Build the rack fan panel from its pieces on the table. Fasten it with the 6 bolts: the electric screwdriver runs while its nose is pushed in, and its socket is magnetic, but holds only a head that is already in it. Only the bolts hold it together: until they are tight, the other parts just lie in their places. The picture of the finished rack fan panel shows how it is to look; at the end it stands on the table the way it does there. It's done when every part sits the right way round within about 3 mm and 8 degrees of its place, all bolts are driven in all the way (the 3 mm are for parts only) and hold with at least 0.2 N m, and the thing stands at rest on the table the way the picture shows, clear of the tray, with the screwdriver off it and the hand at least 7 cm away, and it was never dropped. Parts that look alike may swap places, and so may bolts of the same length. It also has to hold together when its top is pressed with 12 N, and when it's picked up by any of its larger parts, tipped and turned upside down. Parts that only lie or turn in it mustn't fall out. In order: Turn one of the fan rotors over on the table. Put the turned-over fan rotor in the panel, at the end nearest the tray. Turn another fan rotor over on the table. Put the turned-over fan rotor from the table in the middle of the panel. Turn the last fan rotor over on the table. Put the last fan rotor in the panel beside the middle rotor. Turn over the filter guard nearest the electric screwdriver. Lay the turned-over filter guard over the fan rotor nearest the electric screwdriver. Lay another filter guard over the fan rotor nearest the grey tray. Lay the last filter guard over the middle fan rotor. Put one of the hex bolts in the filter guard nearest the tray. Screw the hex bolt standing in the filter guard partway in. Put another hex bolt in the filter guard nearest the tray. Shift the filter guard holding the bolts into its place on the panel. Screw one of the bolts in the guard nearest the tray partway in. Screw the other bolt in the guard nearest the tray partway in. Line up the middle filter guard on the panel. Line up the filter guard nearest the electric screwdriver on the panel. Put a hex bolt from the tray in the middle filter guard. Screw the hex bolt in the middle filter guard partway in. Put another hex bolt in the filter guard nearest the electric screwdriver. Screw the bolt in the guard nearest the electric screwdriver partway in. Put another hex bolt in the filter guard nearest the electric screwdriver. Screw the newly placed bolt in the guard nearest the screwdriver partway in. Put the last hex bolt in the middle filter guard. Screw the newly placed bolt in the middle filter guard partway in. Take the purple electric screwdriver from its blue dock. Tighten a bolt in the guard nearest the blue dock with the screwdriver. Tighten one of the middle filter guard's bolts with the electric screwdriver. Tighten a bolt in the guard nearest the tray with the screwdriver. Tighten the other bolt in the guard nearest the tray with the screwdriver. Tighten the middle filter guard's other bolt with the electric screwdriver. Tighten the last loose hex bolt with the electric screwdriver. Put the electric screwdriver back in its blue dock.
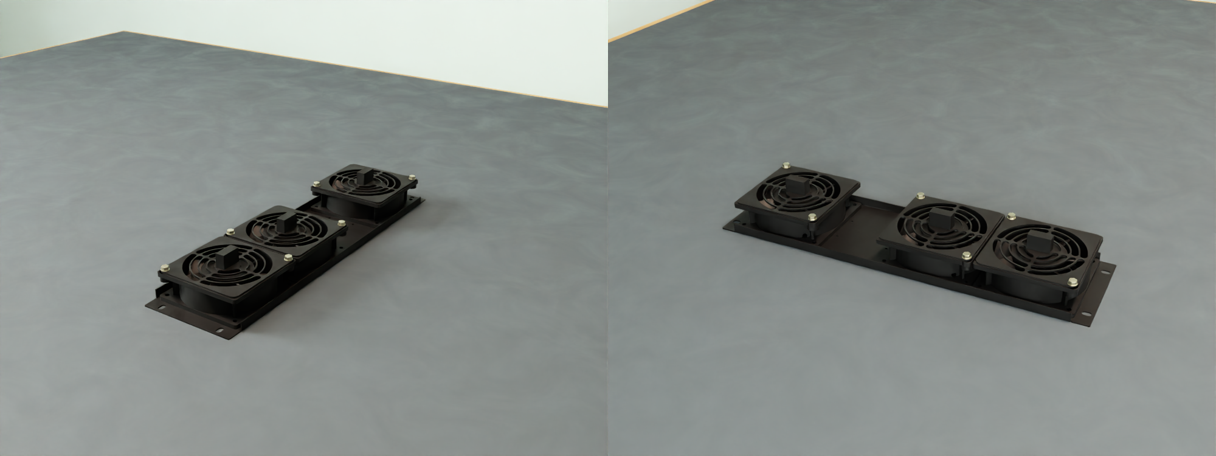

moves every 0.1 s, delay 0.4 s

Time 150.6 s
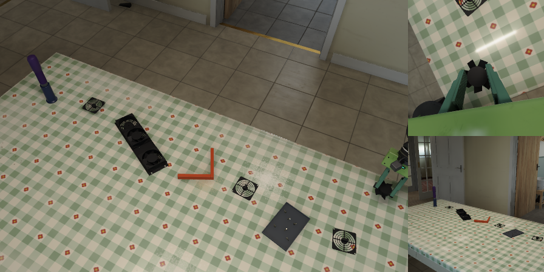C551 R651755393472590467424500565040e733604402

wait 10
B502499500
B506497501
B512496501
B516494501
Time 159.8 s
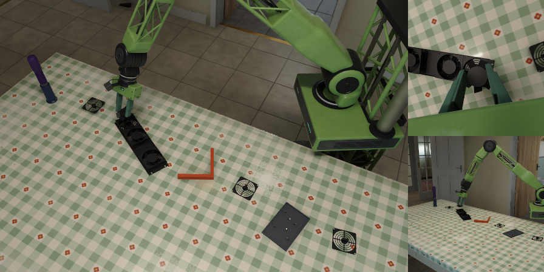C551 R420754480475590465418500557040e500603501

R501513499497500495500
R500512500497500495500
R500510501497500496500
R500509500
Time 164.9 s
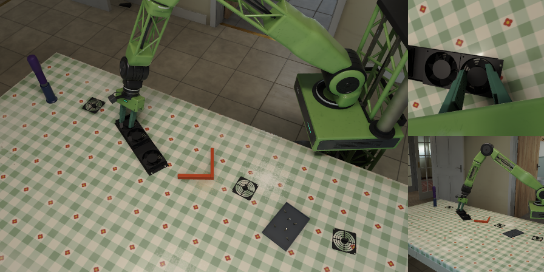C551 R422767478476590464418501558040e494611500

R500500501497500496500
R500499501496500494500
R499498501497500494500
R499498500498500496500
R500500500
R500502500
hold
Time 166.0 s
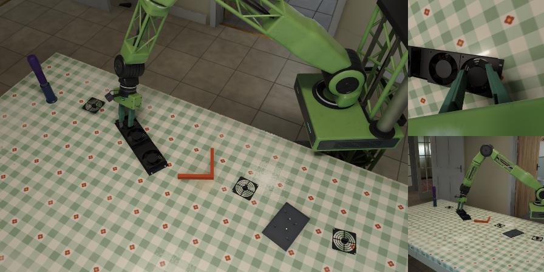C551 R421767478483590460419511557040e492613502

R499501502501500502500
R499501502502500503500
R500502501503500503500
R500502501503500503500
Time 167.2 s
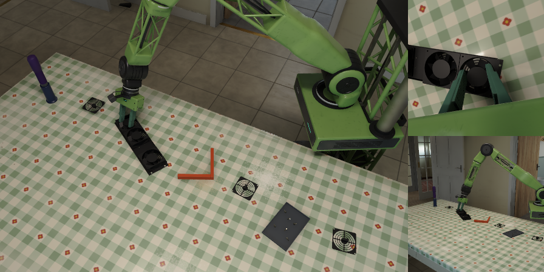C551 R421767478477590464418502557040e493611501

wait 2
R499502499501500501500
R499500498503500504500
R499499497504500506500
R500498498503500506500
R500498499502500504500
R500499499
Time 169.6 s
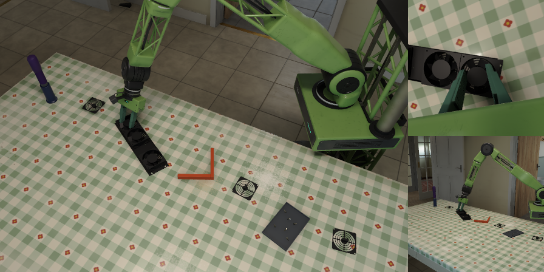C551 R422767477474590466418498557040e494611499

hold
hold
hold
hold
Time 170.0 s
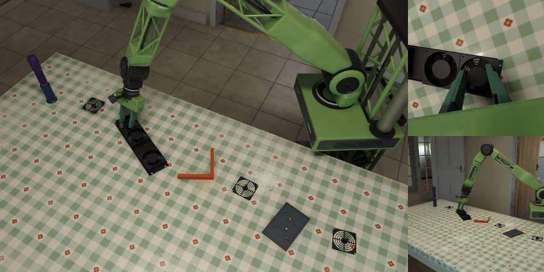C551 R422767478476590465418500557040e494611500

R499501500499500498500
R499499500497500496500
R499498500496500494500
R499498500496500494500
R500499500497500496500
R500501500
hold
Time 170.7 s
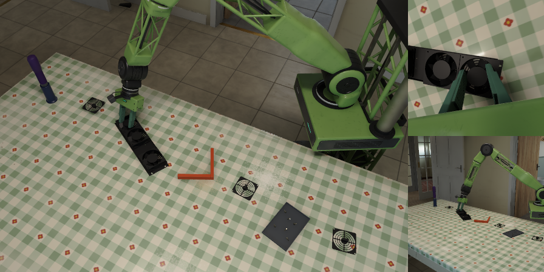C551 R421767478478590463418504557040e493612501

R500502499
hold
R499501500501500501500
hold
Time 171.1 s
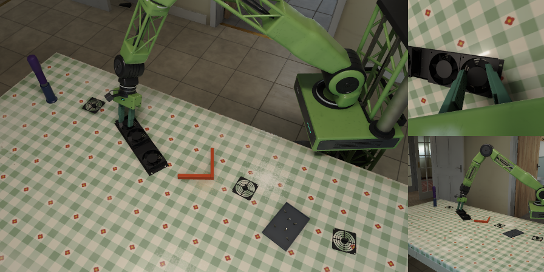C551 R421767478484590459419511557040e492613502

R499501501501500502500
R499501501501500502500
R499501501502500502500
R499501500502500503500
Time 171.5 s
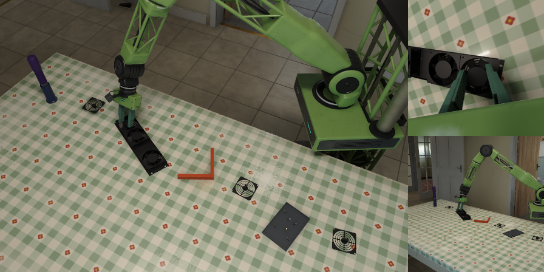C551 R421767478483590460418510557040e492613502

R499501500502500504500
R500501500502500503500
R500502500502500502500
R500502500501500502500
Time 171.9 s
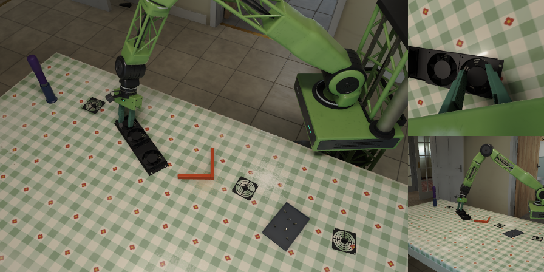C551 R421767478481590461418508557040e493613501

R500503500
hold
hold
hold
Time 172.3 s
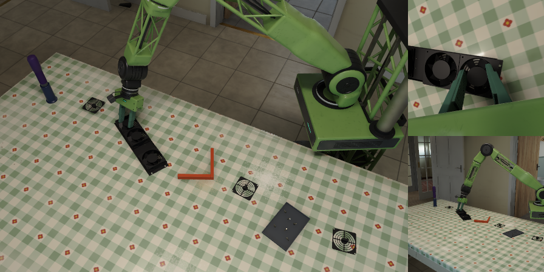C551 R421767478477590464418502557040e493612500

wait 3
R500502499501500502500
R501500500503500505500
R501499501504500506500
R500498501504500505500
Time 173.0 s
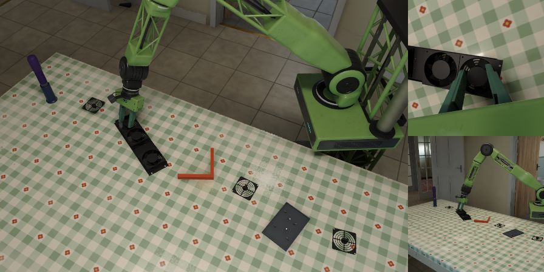C551 R421767478476590464418501557040e493611500

R500498500503500503500
R500500500
R500502500
hold
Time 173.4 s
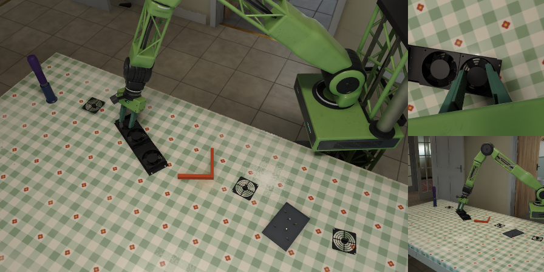C551 R421767478470590468418493557040e494610499

hold
R501501500499500499500
R502501500
R502500500499500498500
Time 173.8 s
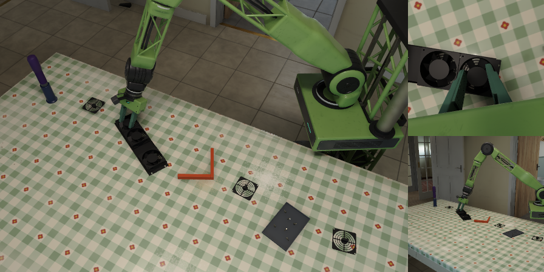C551 R421767478468590470418490557040e495609498

R501501500499500498500
R500501501498500497500
R500501501498500497500
R500501501498500497500
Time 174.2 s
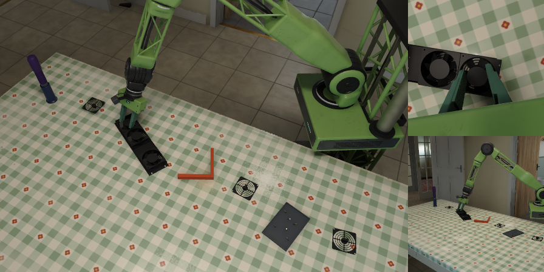C551 R422767478469590469418492557040e495610498

R500501500498500497500
R500501500498500497500
R500502500
hold
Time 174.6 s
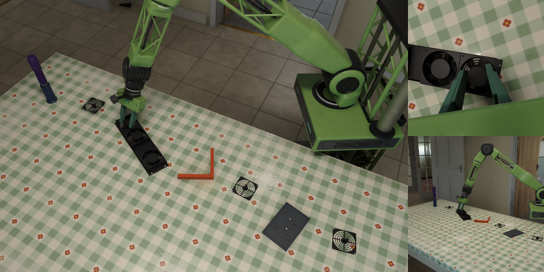C551 R422767478473590467418496557040e494610499

R499502500
hold
hold
hold
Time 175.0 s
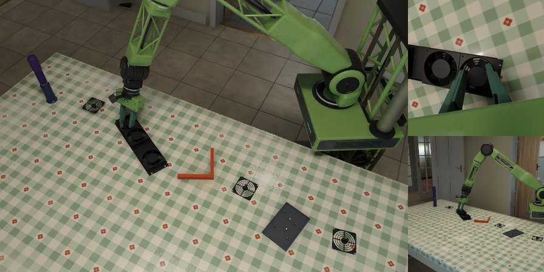C551 R422767478476590465418500557040e494611500

hold
hold
hold
hold
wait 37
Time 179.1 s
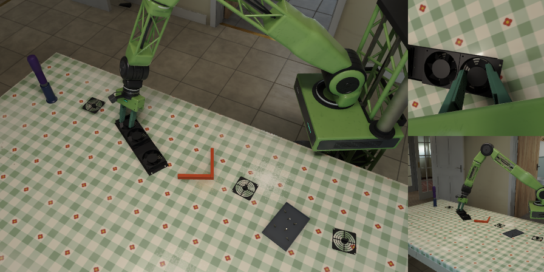C551 R422767478476590464418501557040e494611500

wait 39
R500502500
R500500500
R500496500
R500492499
R500490499
R499490499
R499489500
R500485500
R500480500
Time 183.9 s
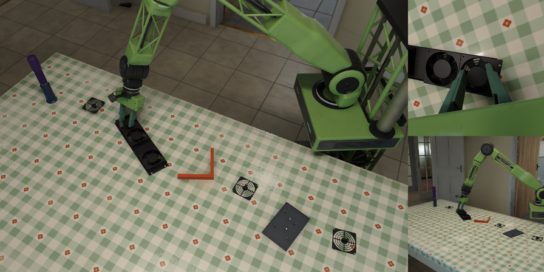C551 R422766478476590464418500557040e495610500

R500480500
R501485500
R501493500
hold
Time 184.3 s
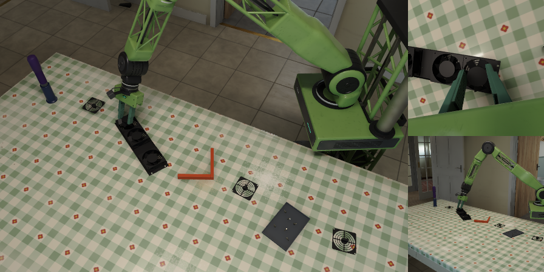C551 R421761478476590464418500557040e497607500

hold
hold
hold
hold
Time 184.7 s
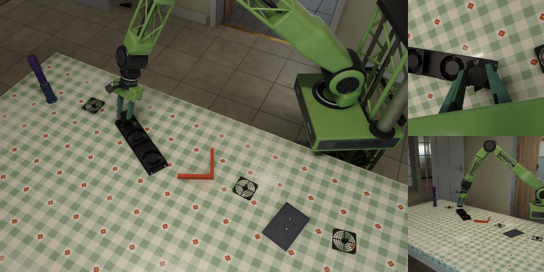C551 R422754478476590465418500557040e501602500

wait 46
R497500499
R489500494502500499500
R481501488504500498500
R472502482505500498500
R467503479506500497500
R465504477507500497500
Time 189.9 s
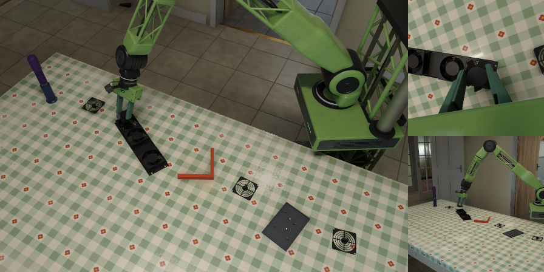C551 R421754477476590464418500557040e501603500

R470509478506501498500
R480519485504501499500
R490526492502500500500
R496524498
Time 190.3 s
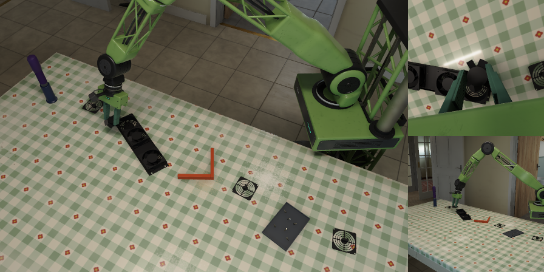C551 R408755470480594472418500557040e496608493

R499518500
R499512500
R500508499
R501505499
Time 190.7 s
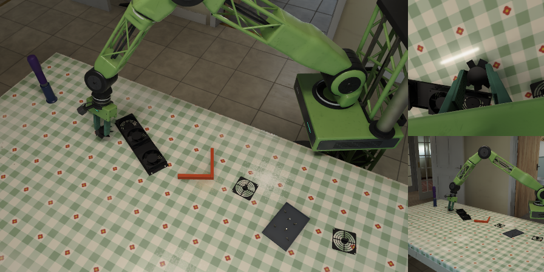C551 R401764464482596477418498557040e490618486

R501503500
hold
R500501500
R500501500
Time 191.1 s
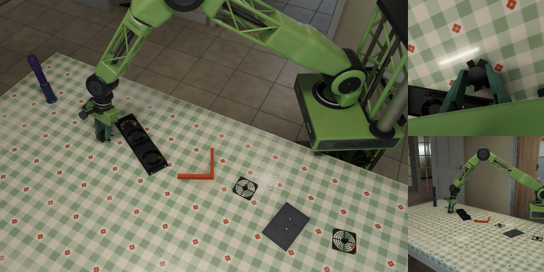C551 R400769464482596477418498557040e487621486

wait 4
R500501500500500500515
R500501500500500500507
hold
hold
hold
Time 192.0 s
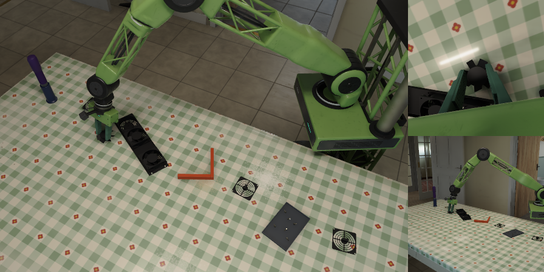C551 R401769464482596477418498557040e487622486

hold
hold
hold
hold
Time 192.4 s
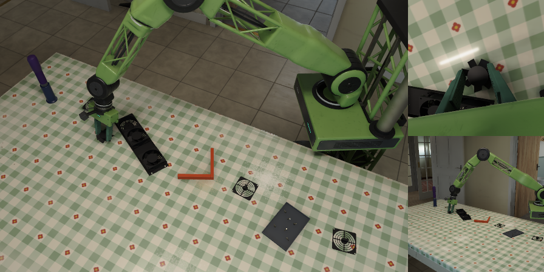C551 R401769464482596477418498557047e487622486

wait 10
R500499500
R500493501
R500487501498500500500
R500484503494500502500
R501486504491500504500
R502488503491501504500
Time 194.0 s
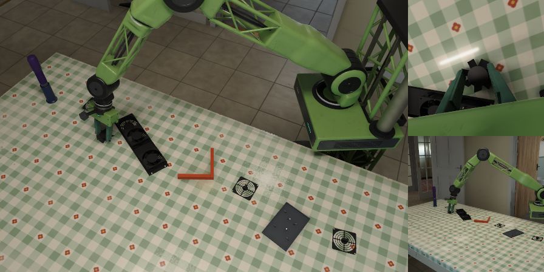C551 R401769464482596477418498557047e487622486

R501492500493501503500
hold
hold
hold
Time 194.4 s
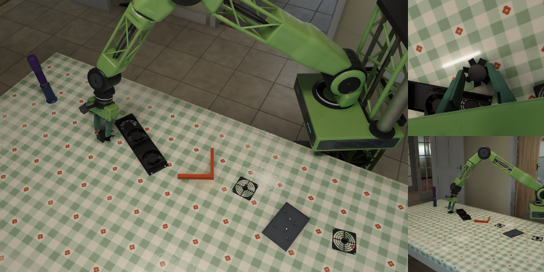C551 R401763465479593470418500557047e489618489

hold
hold
hold
R500499500
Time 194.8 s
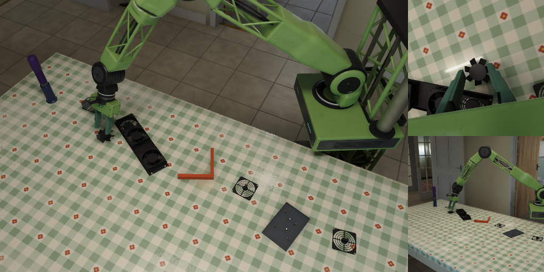C551 R401761465476590465419501558047e490617492

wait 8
R500502500
R499507499500501500500
R498513498500503500500
R498513497
R499510497
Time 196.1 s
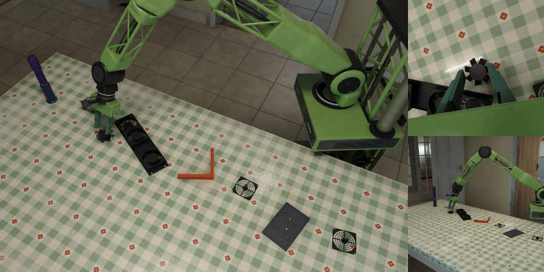C551 R401761465476590465419501558047e490616492

R499506498500501501500
R499506499
hold
hold
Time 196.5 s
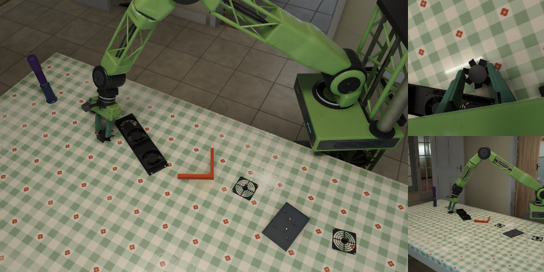C551 R401766464475590465420501560047e488619491

hold
R500500500500500500460
R500500500500500500460
R500500500500500500460
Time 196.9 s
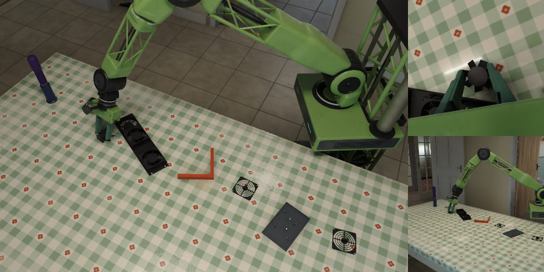C551 R400768464474590466421501561047e487621490

R500500500500500500490
R500500500500500500490
R500500500500500500490
hold
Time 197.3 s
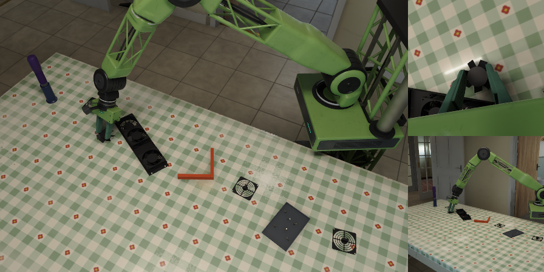C551 R400768464474590466421500561040e487621490

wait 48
R500500500500500500515
R500500500500500500506
hold
hold
hold
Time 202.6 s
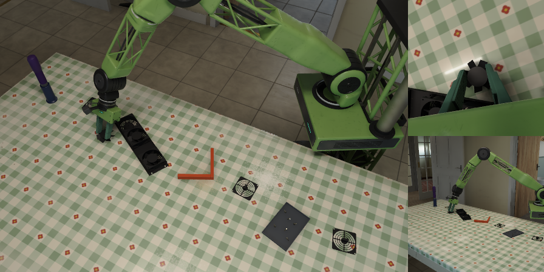C551 R400768464474590466421500561040e487621490

R500501500
hold
R500501501
R500500501500500500460
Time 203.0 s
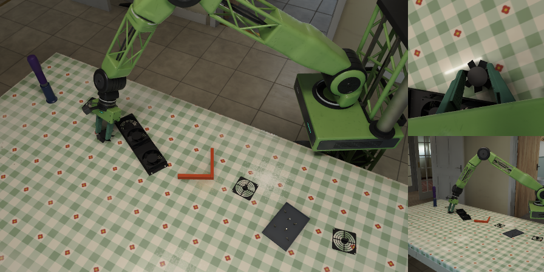C551 R400768464474590466421500561046e487621490

R500500500500500500460
R500500500500500500460
R500500500500500500490
R500500500500500500490
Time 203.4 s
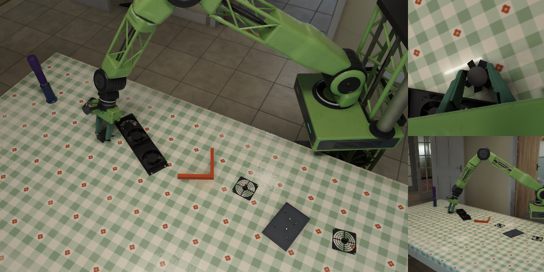C551 R400768464474590466421500561046e487621490

R500500500500500500490
R500500500
hold
hold
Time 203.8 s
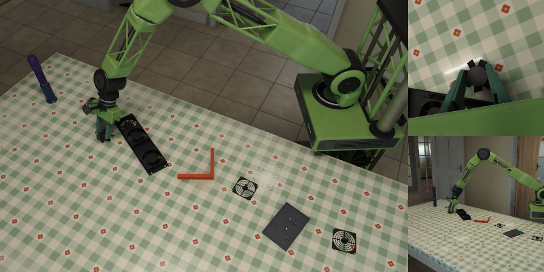C551 R400768464474590466421500561040e487621490

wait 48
R500498500
R500491500
R502483500
R506474504500499501500
R511469508
R517466513500499502500
R522469517500499502500
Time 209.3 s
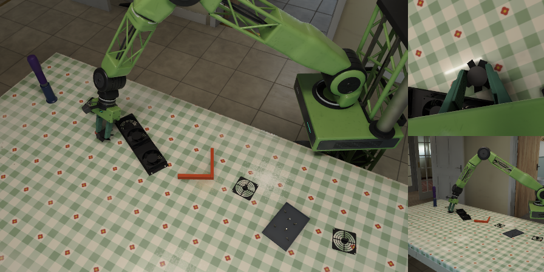C551 R400766464474590466421500561040e488620490

R529479520500498501500
R531493519500498499500
R527506516500499498500
R521512513500499497500
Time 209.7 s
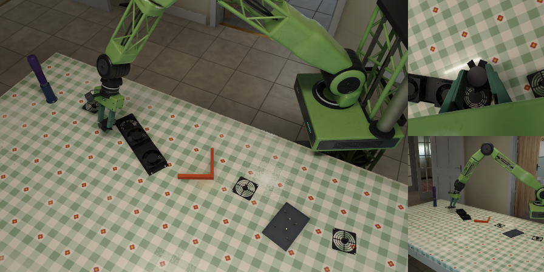C551 R406753468472590465420498560040e495610493

R514511509
R508507506
R504504503500500499500
R501502501
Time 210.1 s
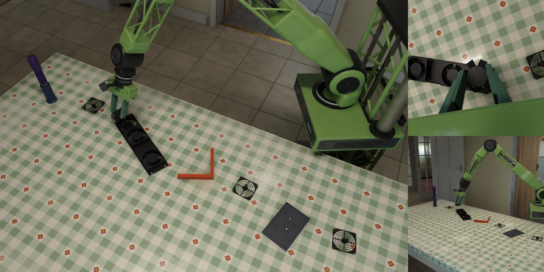C551 R418751476473590465419499558040e502601498

hold
hold
hold
hold
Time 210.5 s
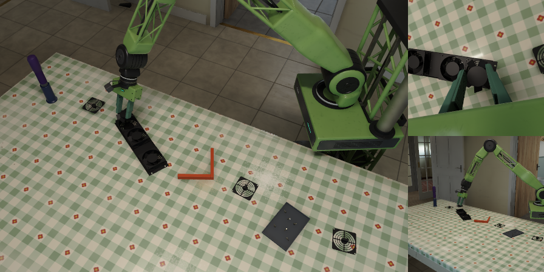C551 R421753478475590464418501558040e501602500

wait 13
R500504500
R501513500
R501518500
R501518500
R501514501
R501510501
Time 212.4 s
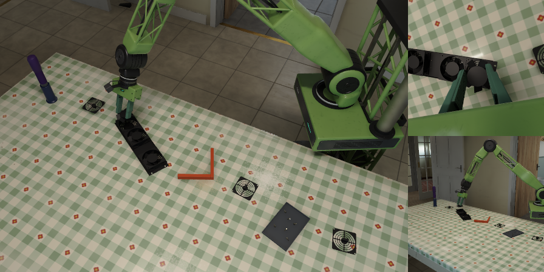C551 R421753478475590464418501558040e501602500

R501506501
hold
hold
hold
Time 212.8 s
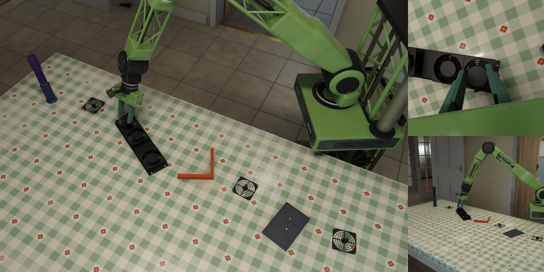C551 R421761478476590464418501558040e497607500

hold
hold
R500502500
R499504500500500499500
R499505499499500498500
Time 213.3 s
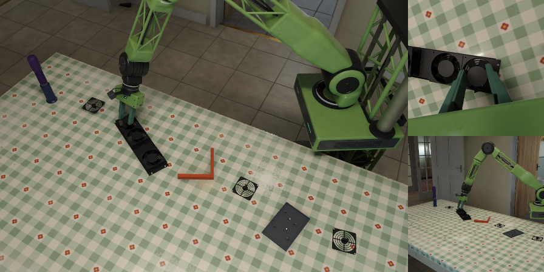C551 R422763478475590464418501558040e496608500

R500505499498500498500
R500504499498500497500
R500504500498500496500
R500504500498500496500
R500505500497500497500
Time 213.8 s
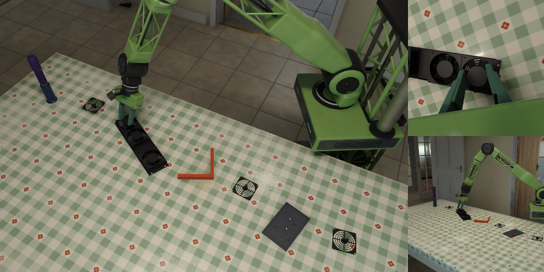C551 R421764478477590464418502558040e495609500

R501503499498500498500
hold
R500500500
hold
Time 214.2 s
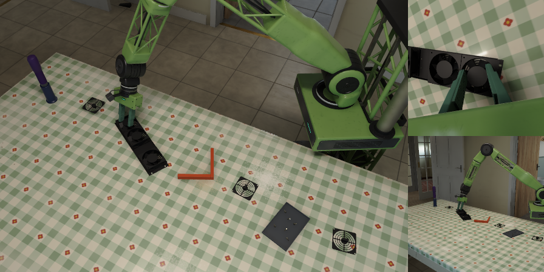C551 R421766478481590461419508558040e493612501

hold
hold
hold
R500501500
